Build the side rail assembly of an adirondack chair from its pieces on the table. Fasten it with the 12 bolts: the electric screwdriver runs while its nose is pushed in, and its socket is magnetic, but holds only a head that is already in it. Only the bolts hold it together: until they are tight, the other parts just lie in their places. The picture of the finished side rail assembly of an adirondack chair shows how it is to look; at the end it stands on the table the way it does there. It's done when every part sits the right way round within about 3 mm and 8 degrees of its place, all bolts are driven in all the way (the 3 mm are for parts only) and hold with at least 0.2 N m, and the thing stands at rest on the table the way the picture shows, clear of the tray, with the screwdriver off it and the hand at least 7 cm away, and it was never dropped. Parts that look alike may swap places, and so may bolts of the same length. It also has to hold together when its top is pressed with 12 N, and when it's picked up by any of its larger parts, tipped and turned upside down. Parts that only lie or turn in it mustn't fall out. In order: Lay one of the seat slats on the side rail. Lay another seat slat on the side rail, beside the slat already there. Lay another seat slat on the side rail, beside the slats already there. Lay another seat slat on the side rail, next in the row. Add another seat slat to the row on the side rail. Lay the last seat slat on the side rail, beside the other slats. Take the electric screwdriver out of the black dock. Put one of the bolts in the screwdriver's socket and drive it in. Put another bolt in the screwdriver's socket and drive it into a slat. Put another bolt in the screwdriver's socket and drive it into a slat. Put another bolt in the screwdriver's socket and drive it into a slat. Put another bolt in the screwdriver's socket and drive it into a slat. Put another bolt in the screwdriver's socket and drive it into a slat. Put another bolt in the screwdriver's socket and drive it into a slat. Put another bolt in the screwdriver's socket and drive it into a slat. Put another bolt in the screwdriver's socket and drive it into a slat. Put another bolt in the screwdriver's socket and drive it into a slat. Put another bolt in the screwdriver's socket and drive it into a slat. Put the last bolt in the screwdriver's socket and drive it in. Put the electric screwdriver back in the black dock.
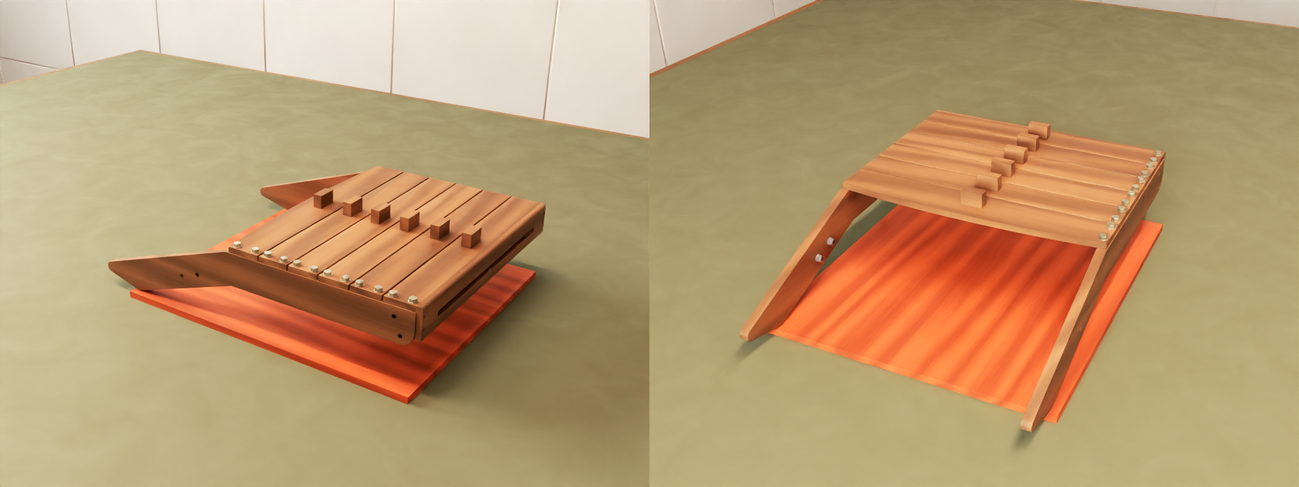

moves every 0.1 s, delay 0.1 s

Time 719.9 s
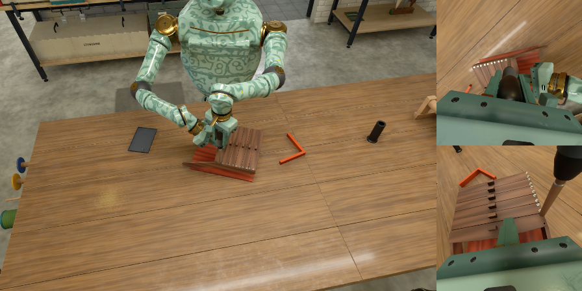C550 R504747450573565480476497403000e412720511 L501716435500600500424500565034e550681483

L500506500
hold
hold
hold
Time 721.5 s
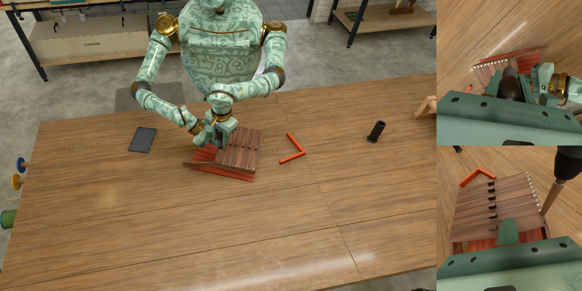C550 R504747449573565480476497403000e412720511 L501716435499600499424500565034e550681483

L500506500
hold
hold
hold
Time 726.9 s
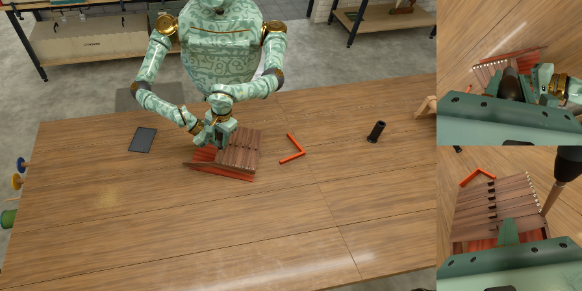C550 R504747449573565480476497403000e412720511 L501717435499600499424500565034e550683483

hold
L500506501
hold
hold
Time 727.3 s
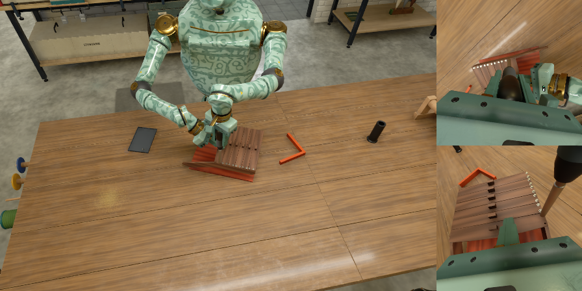C550 R504747450573565480476497403000e412720511 L501717435499600499424500565034e550683483

hold
L501506501
hold
hold
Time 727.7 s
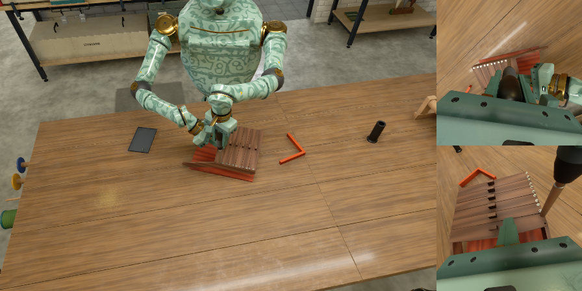C550 R504747450573565480476497403000e412720511 L501717435499600499424500565034e550683483

hold
hold
hold
hold
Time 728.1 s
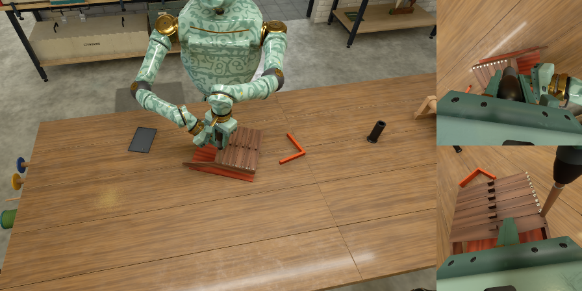C550 R504747449573565480476497403000e412720511 L501717435499600499424500565034e550683483

hold
hold
hold
hold
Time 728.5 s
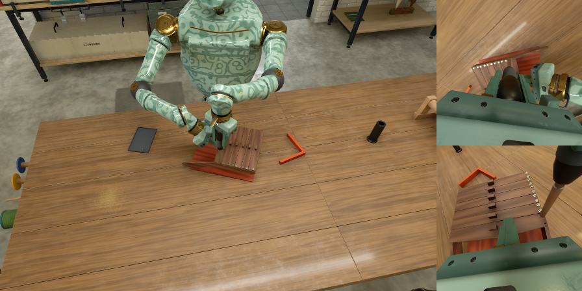C550 R504747449573565480476497403000e412720511 L501718435499600499424500565034e550683483

hold
hold
L500505501
hold
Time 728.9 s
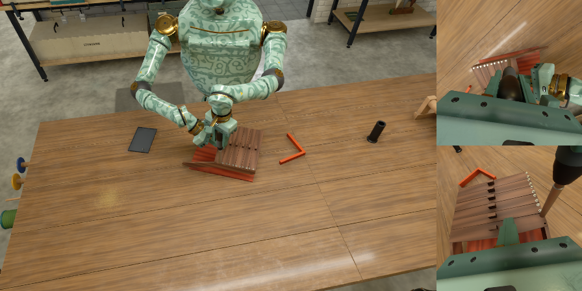C550 R504747449573565480476497403000e412720511 L501718435499600499424500565034e550683483

L501505501
L501506501
hold
hold
hold
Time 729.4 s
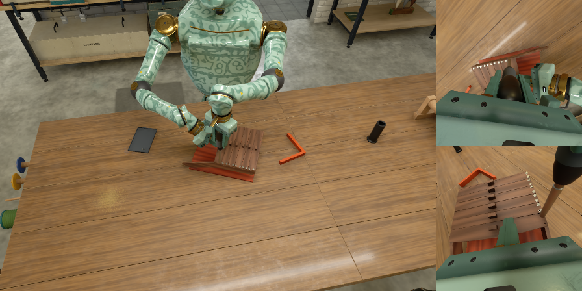C550 R504747450573565480476497403000e412720511 L501718435499600499424500565034e550684483

L500505501
hold
hold
hold
hold
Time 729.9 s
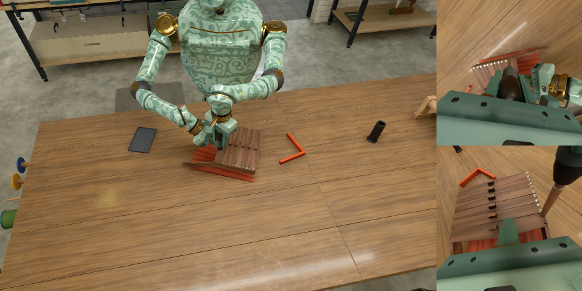C550 R504747449573565480476497403000e412720511 L501718435499600499424500565034e550683483

hold
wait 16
R500501500 L501502501
R500502500 L501499501
L501496501
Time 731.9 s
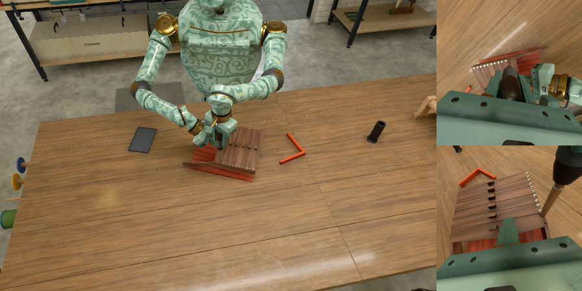C550 R504747449573565480476497403000e412720511 L501718435499600499424500565034e550683483

L500494501
L500492501
R499499501 L500488501
R496489502 L500485502
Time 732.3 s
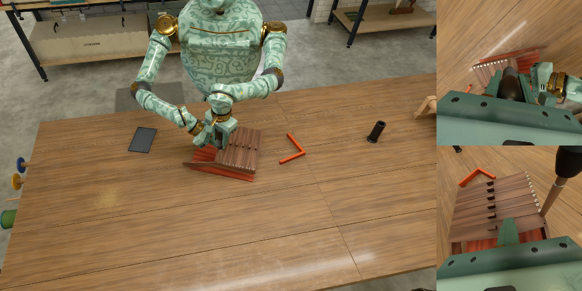C550 R504747449573565480476498403000e412720511 L501716435500600500424500565034e549682483

R491478503501501500500 L501483501
R482478505508507501500 L501483501
R472484506517514503500 L500484501
R464491507524521504500e481490504 L499490501
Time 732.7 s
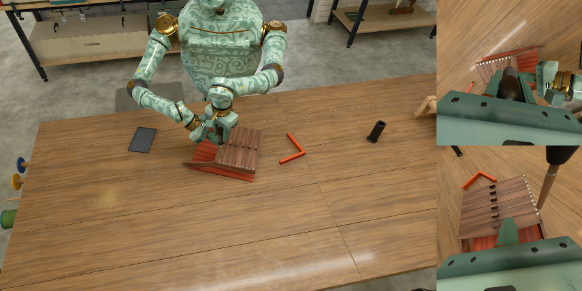C550 R499740450572567480471502404000e407717511 L501709435500600500424500565034e548677483

R459497508529527504500
R457501508530530505500
R456501508529531506500
R455501507527533506500
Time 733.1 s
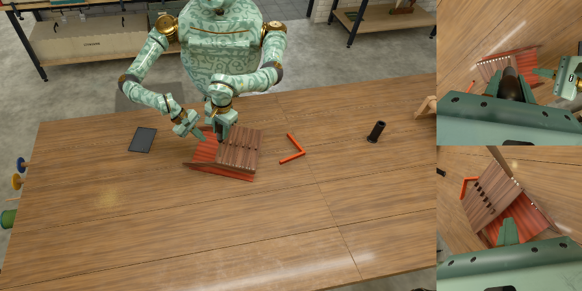C550 R484739453562576483442531425000e398712514 L501707435500600500424500565034e548675483

R455502507525534506500
R455502507524535507500
R454501507523536507500
R455502507521537508500
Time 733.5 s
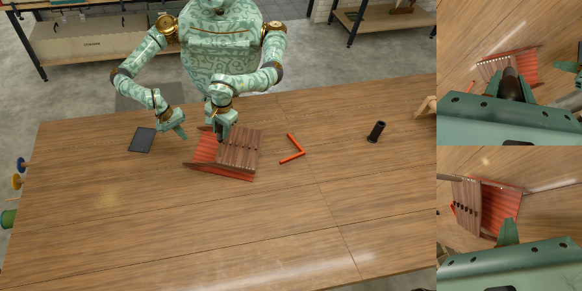C550 R461740457546588489412545487000e390707518 L501707435500600500424500565034e548675483

R455503508520538508500
R456504507518539508500
R458507507516539509506
R460512507514539510500
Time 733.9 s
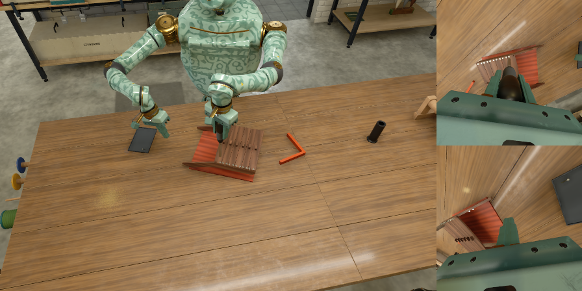C550 R442741460531595493419530550000e384703523 L501707435500600500424500565034e548675483

R462517507512540510506
R465523507510540510500
R467526506509539510504e499510507
R472523505506534509500
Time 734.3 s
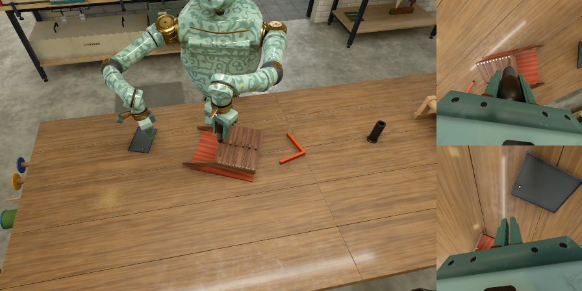C550 R425748464515599498461508592005e380703527 L501707435500600500424500565034e548675483

R478519504504528508500
R485514503502520506500
R491509502501512504500e498497500
R495504502501505502500
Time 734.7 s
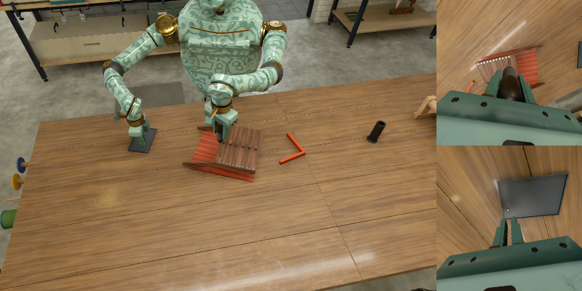C550 R415757465504600501503499600009e380707529 L501707435500600500424500565034e548675483

R498500501500501501500
hold
R501499501500500500500
hold
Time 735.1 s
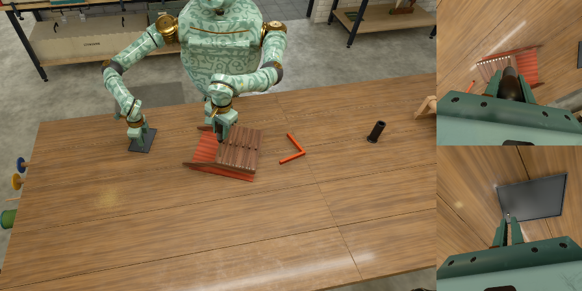C550 R414758465502600501508499600009e380705529 L501707435500600500424500565034e548675483

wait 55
R500501500
R500507500
R500512499
R500514499
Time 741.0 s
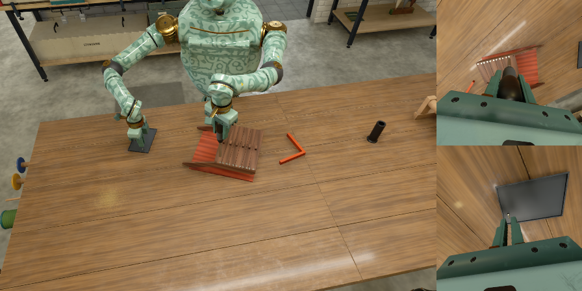C550 R414760465502600501508499600009e380706529 L501707435500600500424500565034e548675483

R500513500
R500510501
R500507501
R500504501
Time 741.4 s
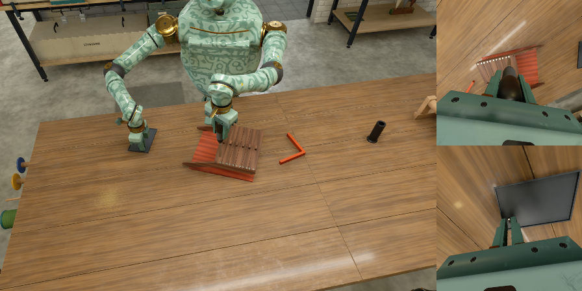C550 R414766465502600501508499600009e381709529 L501707435500600500424500565034e548675483

hold
hold
R500500501500499500497
hold
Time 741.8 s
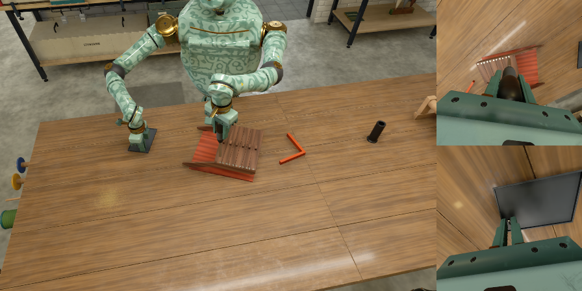C550 R414767465502600501508499600009e381709529 L501707435500600500424500565034e548675483

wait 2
R500499501
R498496502
R496496504
R496497506
